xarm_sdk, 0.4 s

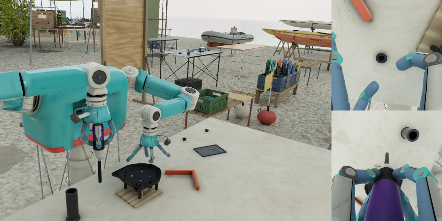R 399 -208 287, 2 0 -100, -80 60 -1, 28, tips 0 -22 120, 20 0 119, 0 19 119, -21 0 120. L 324 125 68, -1 0 -100, 83 -56 0, 40, tips 0 27 111, 93 0 111, 0 -26 111, -93 0 112. Base. Camera 1049 -732 675, -57 76 -32, 79 61 5
right.set_servo_cartesian([399.2, -208.2, 287.4, -179.3, 0.8, -127.1])
right.set_gripper_position(187)
right.move_thumb(0.0, -21.9, 120.1)
right.move_index(20.4, 0.0, 119.4)
right.move_middle(0.0, 19.2, 119.4)
right.move_ring(-20.7, 0.0, 119.6)
left.set_servo_cartesian([324.5, 125.1, 67.9, -179.9, 0.4, 56.0])
left.set_gripper_position(267)
left.move_thumb(0.0, 26.6, 111.3)
left.move_index(93.4, 0.0, 111.0)
left.move_middle(0.0, -26.4, 111.1)
left.move_ring(-92.7, 0.0, 111.6)
base.move(0.0, 0.0, 0.0)

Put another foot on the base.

right.set_servo_cartesian([399.0, -208.3, 288.6, -179.1, 0.8, -127.1])
right.set_gripper_position(86)
right.move_thumb(-1.0, 2.1, 105.1)
right.move_index(-13.6, -2.0, 93.3)
right.move_middle(-4.0, -11.8, 97.3)
right.move_ring(15.3, -2.0, 92.6)
left.set_servo_cartesian([318.1, 134.8, 42.2, -179.7, 0.4, 59.9])
left.set_gripper_position(269)
left.move_thumb(0.0, 27.2, 111.3)
left.move_index(96.2, 0.0, 108.3)
left.move_middle(0.0, -26.5, 111.0)
left.move_ring(-95.8, 0.0, 108.5)
